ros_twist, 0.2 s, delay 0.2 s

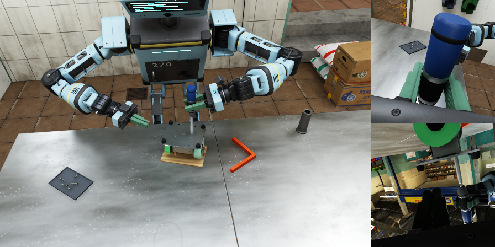R 506 -122 159, 50 86 -14, -86 51 2, 3. L 533 44 260, 3 -97 -24, -100 -3 -1, 31. Base. Camera 1383 -7 948, -74 3 -67, 7 100 -3

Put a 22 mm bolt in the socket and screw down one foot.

right_twist: {linear: {x: 0.000, y: 0.000, z: 0.000}, angular: {x: 0.00, y: 0.00, z: 0.00}}
right_gripper: {position: 0.000}
left_twist: {linear: {x: 0.000, y: -0.001, z: 0.111}, angular: {x: 0.00, y: 0.00, z: 0.00}}
left_gripper: {position: 0.000}
cmd_vel: {linear: {x: 0.000, y: 0.000}, angular: {z: 0.00}}
